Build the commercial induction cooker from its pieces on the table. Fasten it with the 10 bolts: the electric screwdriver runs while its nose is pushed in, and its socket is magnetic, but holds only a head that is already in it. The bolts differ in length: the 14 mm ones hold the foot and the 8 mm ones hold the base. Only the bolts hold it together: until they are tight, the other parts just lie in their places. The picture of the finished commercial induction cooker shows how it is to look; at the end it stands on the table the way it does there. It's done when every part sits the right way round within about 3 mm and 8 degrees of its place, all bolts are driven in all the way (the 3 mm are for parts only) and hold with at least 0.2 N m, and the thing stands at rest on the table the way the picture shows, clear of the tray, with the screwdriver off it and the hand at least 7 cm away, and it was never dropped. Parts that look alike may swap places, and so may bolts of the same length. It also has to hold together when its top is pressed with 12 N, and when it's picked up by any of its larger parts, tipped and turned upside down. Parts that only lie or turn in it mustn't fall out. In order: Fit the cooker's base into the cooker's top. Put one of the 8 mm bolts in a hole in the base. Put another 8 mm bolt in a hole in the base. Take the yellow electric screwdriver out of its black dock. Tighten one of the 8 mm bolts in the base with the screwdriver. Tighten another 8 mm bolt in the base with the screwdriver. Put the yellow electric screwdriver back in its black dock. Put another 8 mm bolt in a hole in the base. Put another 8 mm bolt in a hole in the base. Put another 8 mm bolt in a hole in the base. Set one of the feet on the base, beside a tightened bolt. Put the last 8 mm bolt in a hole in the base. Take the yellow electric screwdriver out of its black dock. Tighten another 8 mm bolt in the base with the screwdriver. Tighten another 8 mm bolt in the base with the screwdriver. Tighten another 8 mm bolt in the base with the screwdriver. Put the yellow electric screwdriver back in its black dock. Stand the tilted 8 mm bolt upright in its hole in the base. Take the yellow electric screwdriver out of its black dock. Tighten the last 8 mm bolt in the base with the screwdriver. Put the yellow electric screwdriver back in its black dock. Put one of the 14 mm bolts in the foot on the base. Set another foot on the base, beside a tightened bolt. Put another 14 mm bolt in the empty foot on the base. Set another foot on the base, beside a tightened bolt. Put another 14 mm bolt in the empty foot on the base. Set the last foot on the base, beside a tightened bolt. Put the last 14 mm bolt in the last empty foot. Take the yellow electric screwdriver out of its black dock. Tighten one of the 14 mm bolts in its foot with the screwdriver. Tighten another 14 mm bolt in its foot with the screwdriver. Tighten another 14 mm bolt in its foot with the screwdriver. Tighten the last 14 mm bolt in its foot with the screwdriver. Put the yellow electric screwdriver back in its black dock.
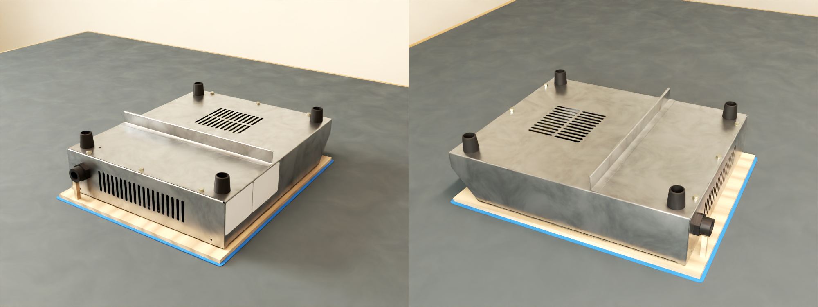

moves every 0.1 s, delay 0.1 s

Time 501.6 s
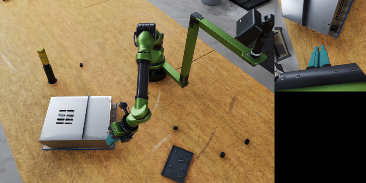C549 R468718377441581497569552551006e510640449

R446493509515482513500
R446495509515483513500
R446497510516484513500
R448499511516484513500
R450500512517484512500
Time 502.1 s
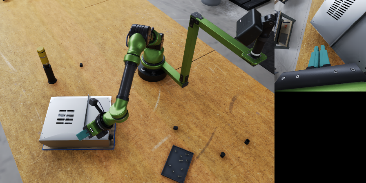C549 R442715381425567498539546580006e505641449

R451501512518485512500
R450502512518486513500
R451503512517487512500
R453504512517488512500
R456505511516490511500
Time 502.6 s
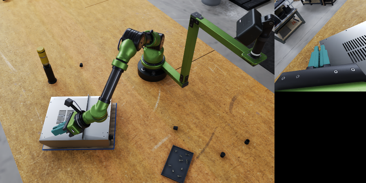C549 R412716388412547495504517598006e497648447

R463507510513492509500e485514497
R472508509510494507500
R482509506507496505500
R490509503504498503500
R495509501
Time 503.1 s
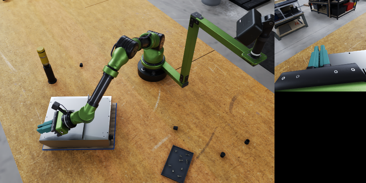C549 R398721392407537494493500600006e492655444

R498507500500499500500
R500504501
R501501501500500500500
hold
hold
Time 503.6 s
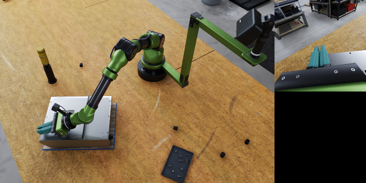C549 R398723392407537493492499600006e492656444

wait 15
R500501500
hold
R501501500
R501502500
R501502500
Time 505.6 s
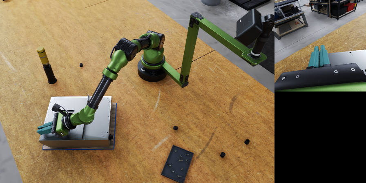C549 R398723392407537493492499600006e492656444

R500503500
R500503500
hold
R500501500
hold
hold
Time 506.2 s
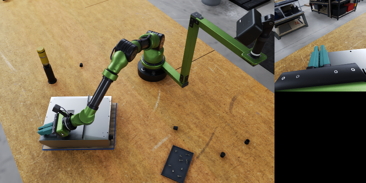C549 R398725392407537493492499600006e492656443

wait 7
R500501500
R500502501
R500503500
hold
R500502501
hold
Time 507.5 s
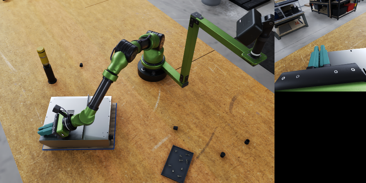C549 R398725392407537493492499600006e492657443

hold
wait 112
R500501501500500500514
R500501501500500500505
hold
hold
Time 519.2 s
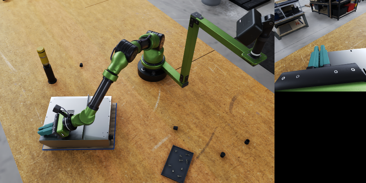C549 R398725392407537492492500600006e492657443

hold
R500498500
R500496500
R500493500
R501490500
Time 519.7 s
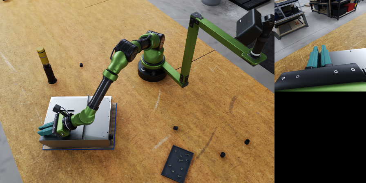C549 R398725392407537493492500600011e492657443

R504489498501500499500
R508490496502499498500
R515492493502498497500
R522494491503497495500
R531495487505496493500
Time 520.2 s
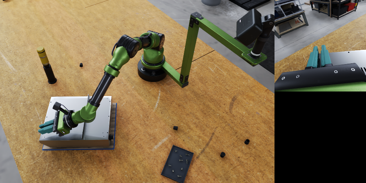C549 R403719390409540492490497599011e495651446

R538495484507495491500
R544495482507493490500
R548495483507493490500
R551496484508492490500
R552497484508492489500
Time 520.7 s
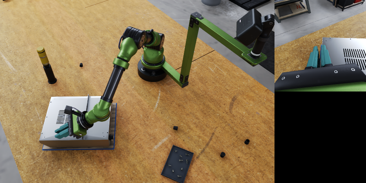C549 R423717383417555488479488597011e500644448

R551499485508491489500
R551500484507491490504
R551502486507491490500
R551502487507491490500
R553504488507490490500
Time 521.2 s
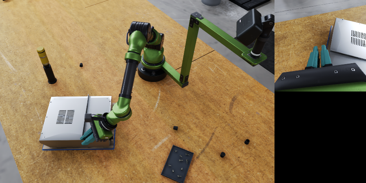C549 R452716375431571485460481590011e506639451

R554505489507490490504
R553506490506490490497
R554508491506489490500
R554509492506489491500
R554509493506489491500
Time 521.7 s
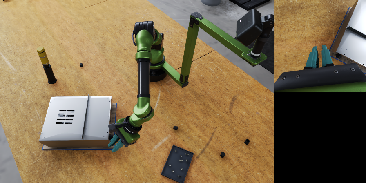C549 R481719369449584483440479577015e510639450

R554509494505488491500
R554509494505488490500
R555511494505488490500
R554512494505488491500
R554512495505487491500
